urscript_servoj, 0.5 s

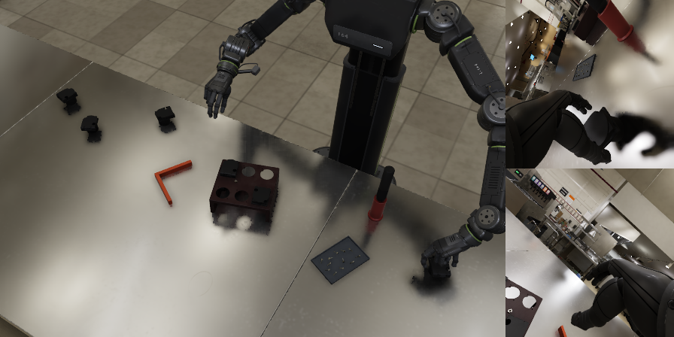R joints 10 38 -2 124 28 -60 18, 547 -270 285, 49 7 -87, 86 12 50, 56, tips 12 5 104, 20 74 105, 5 74 106, -9 34 55, -18 33 50. L joints 57 54 -88 42 144 -47 -112, 557 465 51, 24 12 -96, -46 89 0, 69, tips 13 2 105, 20 -80 105, 5 -81 105, -8 -34 56, -18 -33 50. Torso joints 778. Base. Camera 1447 371 1326, -56 -32 -76, -50 87 0
servoj([0.1743, 0.6690, -0.0350, 2.1670, 0.4889, -1.0415, 0.3135]) # right
rq_move(77) # right
set_thumb([0.012, 0.005, 0.104]) # right
set_index([0.020, 0.074, 0.105]) # right
set_middle([0.005, 0.074, 0.106]) # right
set_ring([-0.009, 0.034, 0.055]) # right
set_little([-0.018, 0.033, 0.050]) # right
servoj([1.0025, 0.9490, -1.5301, 0.7303, 2.5056, -0.8195, -1.9606]) # left
rq_move(36) # left
set_thumb([0.013, 0.002, 0.105]) # left
set_index([0.020, -0.080, 0.105]) # left
set_middle([0.005, -0.081, 0.105]) # left
set_ring([-0.008, -0.034, 0.056]) # left
set_little([-0.018, -0.033, 0.050]) # left
set_torso([0.778])
set_base([0.000, 0.000, 0.0000])

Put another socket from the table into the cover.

servoj([0.1743, 0.6692, -0.0349, 2.1667, 0.4894, -1.0407, 0.3131]) # right
rq_move(76) # right
set_thumb([0.012, 0.004, 0.104]) # right
set_middle([0.005, 0.074, 0.105]) # right
servoj([0.9908, 0.9296, -1.5194, 0.6949, 2.5093, -0.8253, -1.9780]) # left
rq_move(53) # left
set_thumb([0.013, -0.001, 0.105]) # left
set_index([0.020, -0.078, 0.105]) # left
set_middle([0.005, -0.078, 0.105]) # left
set_ring([-0.009, -0.034, 0.056]) # left
set_little([-0.017, -0.033, 0.050]) # left
